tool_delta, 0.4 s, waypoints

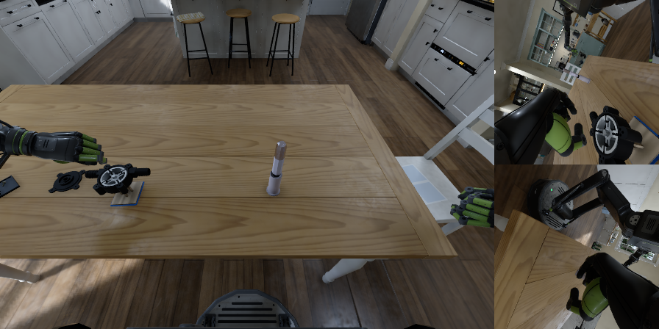R 531 453 262, -44 54 72, -70 30 -65, 10, tips 18 29 106, 18 65 108, 6 43 74, -10 41 66, -21 39 59. L -411 430 368, 39 84 37, -92 33 20, 10, tips 18 -29 106, 18 -64 108, 6 -44 74, -10 -40 66, -21 -39 60. Base. Head 0 50. Camera 602, 0 77 64, 100 0 0

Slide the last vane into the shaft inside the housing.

R500500500500500500499t500500500i500500500m500500499r500500500l500500500 L496509503493539464500t500499500i500499500m500500500r500500500l500500500 B500500500
